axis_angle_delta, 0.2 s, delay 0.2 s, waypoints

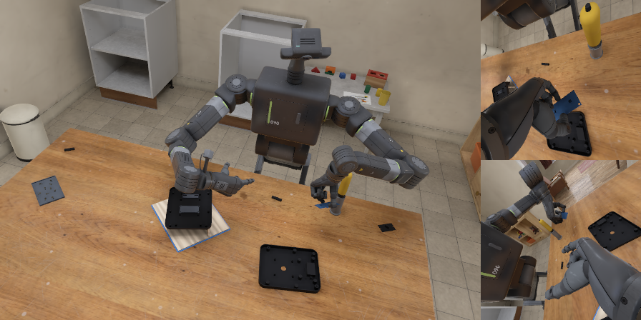R 394 -100 262, -94 13 -33, 22 95 -24, 63, tips 15 -6 125, 16 99 126, 6 43 74, -10 40 66, -21 39 59. L 373 221 186, 43 17 -88, 70 55 45, 18, tips 17 -23 107, 17 -68 108, 7 -44 66, -10 -42 59, -22 -41 53. Base. Camera 1323 106 1126, -75 -17 -65, -27 96 7

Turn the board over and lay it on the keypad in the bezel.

right position: -0.1 4.1 -1.0; rotation: 0.20 0.98 0.07 18.7; gripper: 6.2; thumb: 0.0 0.0 0.0; index: 0.0 0.0 0.0; middle: 0.0 0.0 0.0; ring: 0.0 0.0 0.0; little: 0.0 0.0 0.0
left position: -1.2 -6.6 4.0; rotation: 0.24 -0.46 -0.86 14.0; gripper: 0.3; thumb: -0.1 -0.2 -0.2; index: 0.0 0.4 -0.2; middle: 0.0 0.0 0.0; ring: 0.1 0.1 0.1; little: 0.0 0.0 0.0
base: 0.0 0.0 0.0
